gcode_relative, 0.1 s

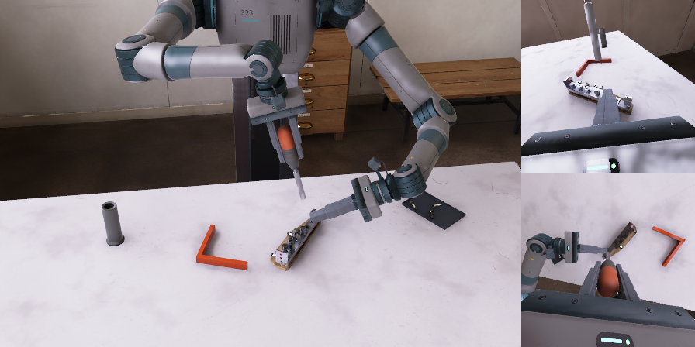R 637 49 260, -3 25 -97, 2 -97 -25, 35. L 628 120 56, 3 -91 -42, -100 -3 0, 0. Base. Camera 1829 -33 1032, -82 1 -57, 1 100 -1

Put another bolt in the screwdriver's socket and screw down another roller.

T1 G91 G1 X0.0 Y0.0 Z0.0 A0.0 B0.0 C0.0 S25.3
T2 G91 G1 X-6.1 Y19.9 Z7.8 A4.0 B0.4 C1.1 S0.0
